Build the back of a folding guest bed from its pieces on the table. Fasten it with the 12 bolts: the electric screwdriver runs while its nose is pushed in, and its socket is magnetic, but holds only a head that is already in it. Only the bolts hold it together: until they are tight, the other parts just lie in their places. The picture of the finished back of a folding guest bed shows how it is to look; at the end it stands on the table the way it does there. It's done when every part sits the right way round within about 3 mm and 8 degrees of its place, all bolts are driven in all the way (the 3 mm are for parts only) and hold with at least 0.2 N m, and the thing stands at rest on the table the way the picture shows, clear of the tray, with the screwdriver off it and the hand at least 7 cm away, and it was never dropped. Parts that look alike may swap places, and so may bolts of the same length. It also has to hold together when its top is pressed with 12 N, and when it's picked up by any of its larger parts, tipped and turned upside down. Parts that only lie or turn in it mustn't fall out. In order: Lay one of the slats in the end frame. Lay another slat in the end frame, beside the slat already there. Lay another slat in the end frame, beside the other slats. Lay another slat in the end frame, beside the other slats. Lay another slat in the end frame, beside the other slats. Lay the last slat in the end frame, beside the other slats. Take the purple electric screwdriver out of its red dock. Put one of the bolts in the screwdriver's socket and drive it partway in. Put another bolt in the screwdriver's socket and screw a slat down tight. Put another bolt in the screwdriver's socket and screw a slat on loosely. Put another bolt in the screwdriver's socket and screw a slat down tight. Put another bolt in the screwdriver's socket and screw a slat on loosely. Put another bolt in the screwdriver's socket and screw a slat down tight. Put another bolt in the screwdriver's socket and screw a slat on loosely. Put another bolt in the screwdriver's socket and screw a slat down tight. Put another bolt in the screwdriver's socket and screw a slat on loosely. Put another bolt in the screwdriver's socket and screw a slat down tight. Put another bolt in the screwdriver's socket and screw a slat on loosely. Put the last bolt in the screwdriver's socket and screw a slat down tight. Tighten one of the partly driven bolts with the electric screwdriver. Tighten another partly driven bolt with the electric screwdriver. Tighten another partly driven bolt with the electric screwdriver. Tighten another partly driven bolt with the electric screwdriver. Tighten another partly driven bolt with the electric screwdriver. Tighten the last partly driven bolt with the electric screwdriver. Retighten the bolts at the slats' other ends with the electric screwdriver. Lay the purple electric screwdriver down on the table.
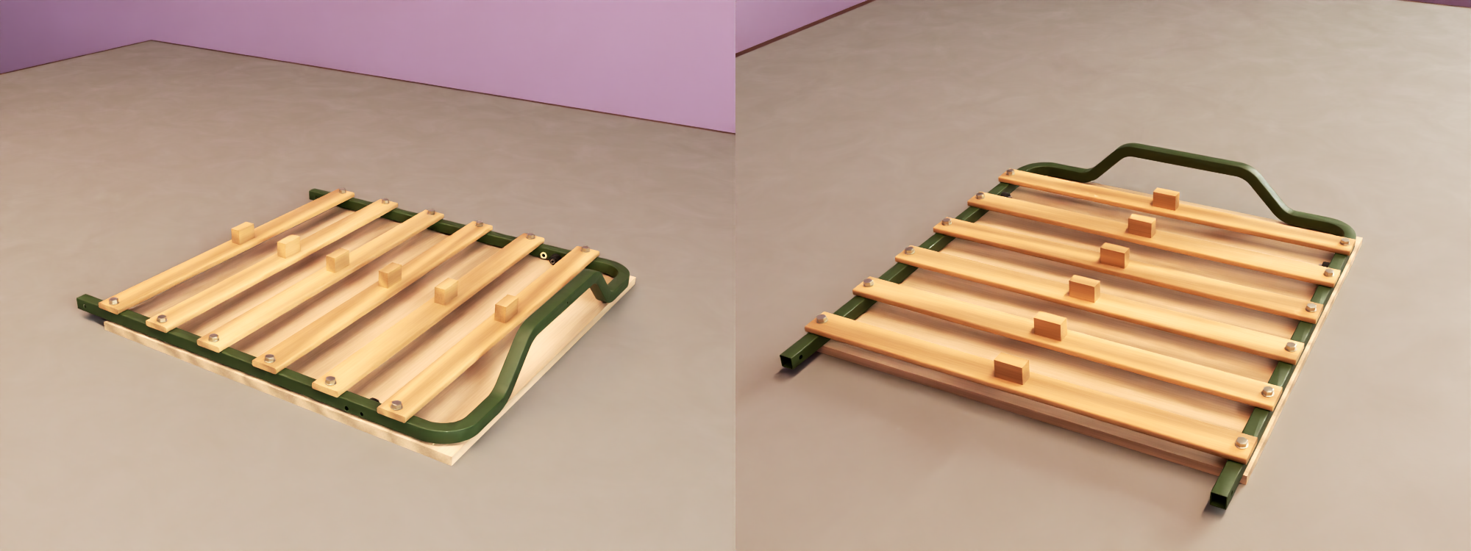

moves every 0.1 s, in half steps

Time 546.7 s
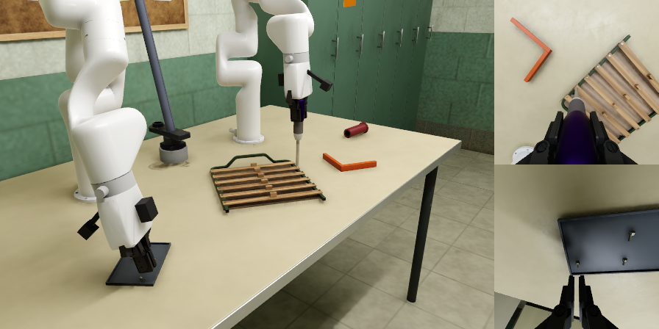C522 R448619417524597492517504598006e410496499 L537582554508600495446500416035e503489653

hold
L500500497
L503500498
L503498500
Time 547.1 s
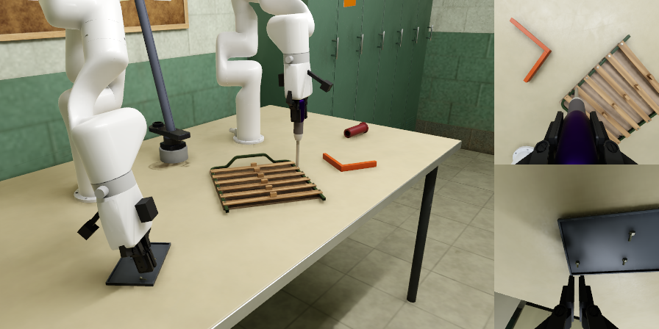C522 R448619417524597492517504598006e410496499 L538582553507600495446500416035e503489652

hold
hold
hold
hold
hold
hold
L500500500
hold
L500502500
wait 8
L498504501
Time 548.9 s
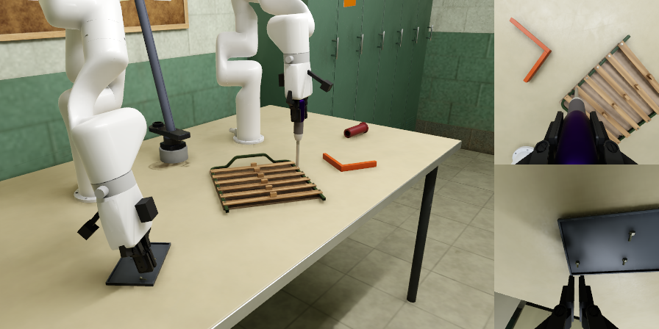C522 R448619417524597492517504598006e410496499 L538582553507600495446500416035e503489653

L498506501
L500510503
L502510503
L500510503
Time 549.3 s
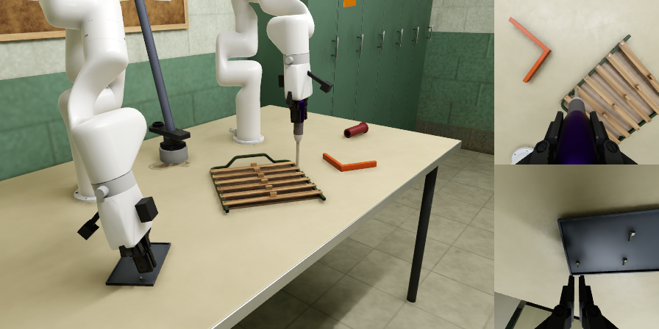C522 R448619417524597492517504598006e410496499 L538583553507600495446500416035e503489653

hold
hold
L497508500
L499508498
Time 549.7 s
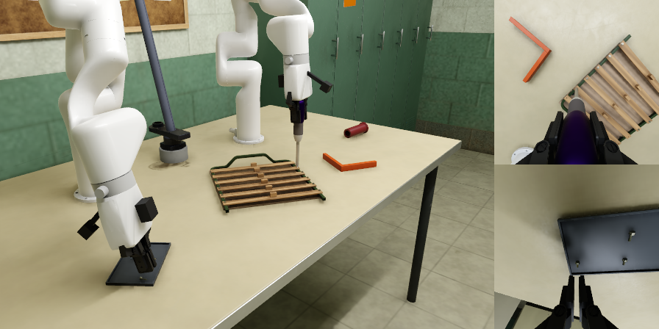C522 R448619417524597492517504598006e410496499 L537583553508600495446500416035e503489653

L500508500
L503508500
hold
L501510502
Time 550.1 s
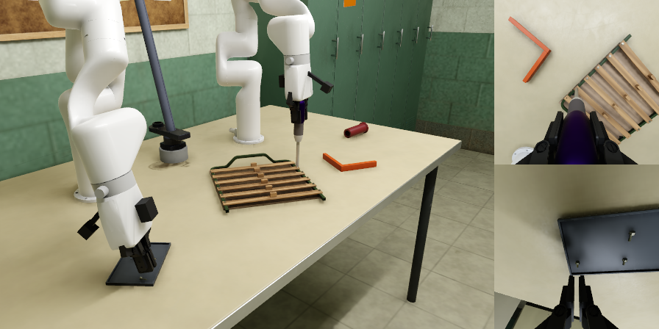C522 R448619417524597492517504598006e410496499 L538583553507600495446500416035e503489652

L500510503
hold
hold
hold
